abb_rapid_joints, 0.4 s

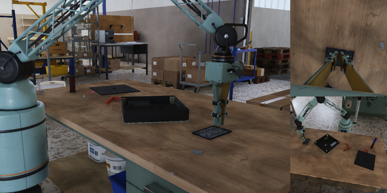R joints 47 47 84 0 49 43, 642 -650 66, -1 0 -100, -100 -1 1, 11. Torso joints 5. Base. Camera -323 -1336 419, 62 75 -22, 77 -64 0
MoveAbsJ [46.6,47.4,83.8,-0.4,48.7,43.0], vmax, fine, tool0;
g_MoveTo 11.2;
Set_torso [4.9];
Set_base [0.0,0.0,0.0];

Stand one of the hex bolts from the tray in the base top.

MoveAbsJ [45.4,47.2,86.4,-0.3,46.4,43.8], vmax, fine, tool0;
Set_base [0.0,0.1,0.0];
